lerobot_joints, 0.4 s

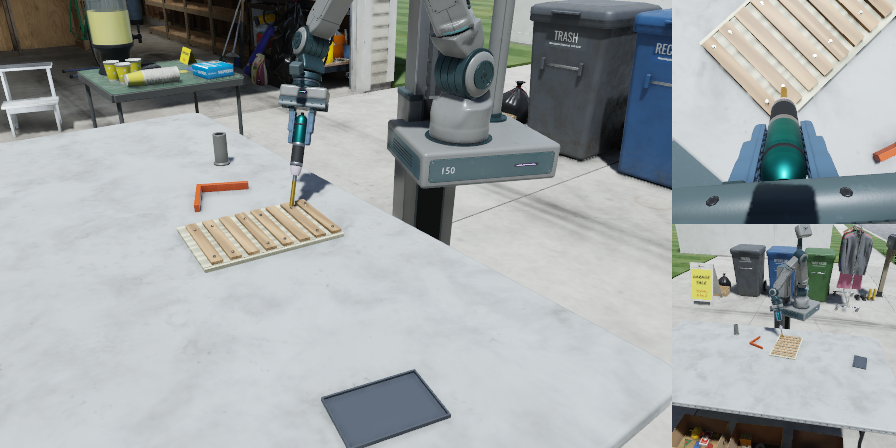R joints 65 25 -43 132 67 47 40, 65 -401 160, 39 -20 -90, -36 -93 5, 29. Torso joints 510. Base. Camera 1304 -560 556, -88 17 -44, 20 98 0
{"j1.pos": 65.5, "j2.pos": 24.9, "j3.pos": -43.2, "j4.pos": 131.6, "j5.pos": 66.8, "j6.pos": 46.7, "j7.pos": 40.5, "grip.pos": 27, "t1.pos": 510.3, "forward.pos": 0.0, "left.pos": 0.0, "turn_left.pos": 0.0}

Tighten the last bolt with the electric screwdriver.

{"j1.pos": 53.0, "j2.pos": 22.3, "j3.pos": -49.1, "j4.pos": 128.4, "j5.pos": 51.4, "j6.pos": 43.7, "j7.pos": 61.2, "grip.pos": 0, "t1.pos": 510.5, "forward.pos": -0.1, "left.pos": -0.1, "turn_left.pos": 0.0}
